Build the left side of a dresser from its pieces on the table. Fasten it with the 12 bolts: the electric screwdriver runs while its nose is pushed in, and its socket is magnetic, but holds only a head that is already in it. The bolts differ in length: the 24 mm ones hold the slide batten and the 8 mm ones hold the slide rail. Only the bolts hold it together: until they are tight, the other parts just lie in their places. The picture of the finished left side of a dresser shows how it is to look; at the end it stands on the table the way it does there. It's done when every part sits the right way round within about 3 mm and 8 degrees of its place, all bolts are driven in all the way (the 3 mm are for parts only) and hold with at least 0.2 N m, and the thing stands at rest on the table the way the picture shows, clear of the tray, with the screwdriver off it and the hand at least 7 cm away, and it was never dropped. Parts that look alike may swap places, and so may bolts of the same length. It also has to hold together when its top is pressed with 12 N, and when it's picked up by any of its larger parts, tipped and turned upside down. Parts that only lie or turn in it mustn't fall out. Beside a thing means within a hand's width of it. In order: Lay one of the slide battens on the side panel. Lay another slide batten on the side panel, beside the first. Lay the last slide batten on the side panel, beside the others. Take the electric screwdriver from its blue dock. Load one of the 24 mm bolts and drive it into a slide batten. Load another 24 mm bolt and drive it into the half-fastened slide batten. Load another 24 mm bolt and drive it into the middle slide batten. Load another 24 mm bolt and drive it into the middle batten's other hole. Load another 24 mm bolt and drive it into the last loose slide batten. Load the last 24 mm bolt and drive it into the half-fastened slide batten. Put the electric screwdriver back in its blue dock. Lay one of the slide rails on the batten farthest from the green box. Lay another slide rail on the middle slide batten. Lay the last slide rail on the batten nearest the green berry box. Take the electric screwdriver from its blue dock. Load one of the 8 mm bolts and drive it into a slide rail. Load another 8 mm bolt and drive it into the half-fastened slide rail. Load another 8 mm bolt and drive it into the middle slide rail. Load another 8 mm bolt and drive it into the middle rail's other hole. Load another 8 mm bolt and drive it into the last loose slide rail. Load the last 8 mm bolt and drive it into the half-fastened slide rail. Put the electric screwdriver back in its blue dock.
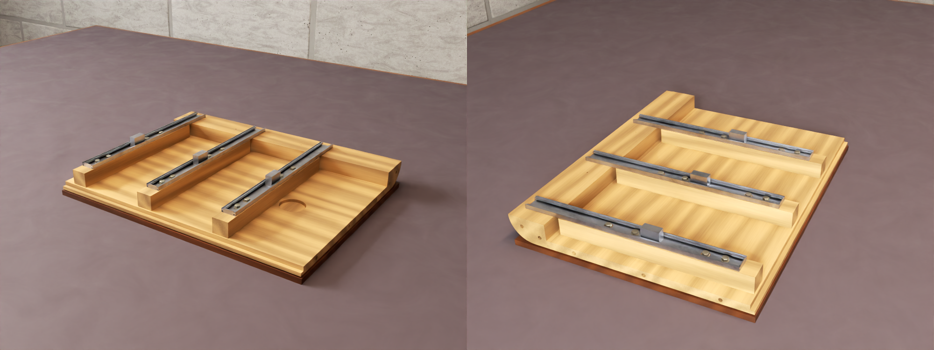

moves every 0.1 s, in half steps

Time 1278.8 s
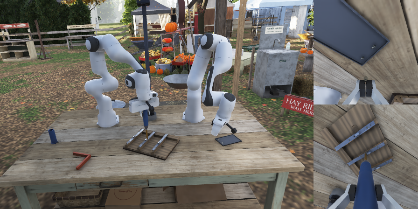C523 R474646560501600500414501449032e401537634 L591685559483596521447510416002e598545623

L458486477530446501500
L460486477532446500500
R500506502 L462488480534446498500
L464490482535448496500
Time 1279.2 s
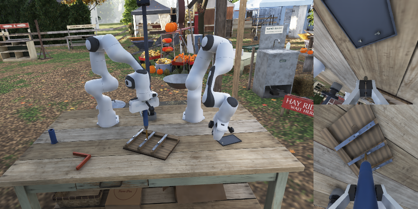C523 R474646560501600500414501449032e401537633 L583683554472589535485532407002e599548617

L462490484537450494500
L462488484537452492500
L461488486539452490500
L461490486540452488500
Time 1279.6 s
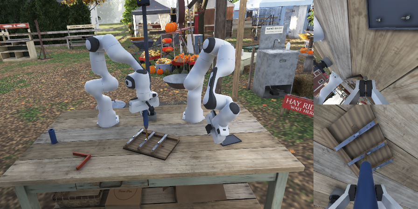C523 R474646560501600500414501449032e401537633 L574680551463580547521557421002e601552610

R498508500 L461490488542454487500
L459490489542456485500
L459490491542458483500
R500506502 L458490493544460481500
